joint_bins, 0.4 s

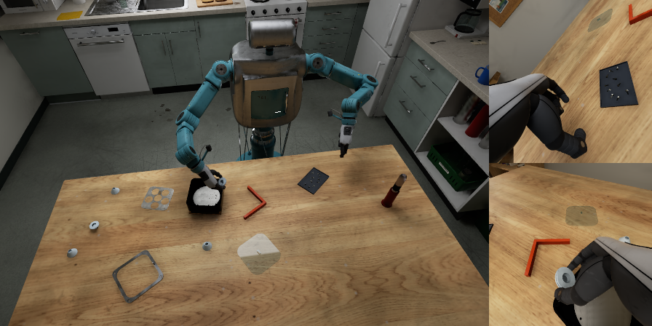R joints 55 42 -25 72 79 -84 13, 565 -299 877, -36 51 -78, 93 18 -32, 24, tips 15 19 124, 15 72 126, 7 44 68. L joints 40 66 -33 125 53 -69 33, 480 290 899, 1 0 -100, -97 26 -1, 37, tips 15 -11 114, 15 -83 115, 6 -44 74. Torso joints 253. Base. Camera 1377 -274 1902, -66 7 -75, 13 99 -3

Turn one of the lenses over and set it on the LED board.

108 165 128 170 98 164 113 24 128 128 128 128 128 128 128 128 128 128 128 128 128 128 128 128 99 128 128 128 128 128 128 128 128 128 128 128 128 128
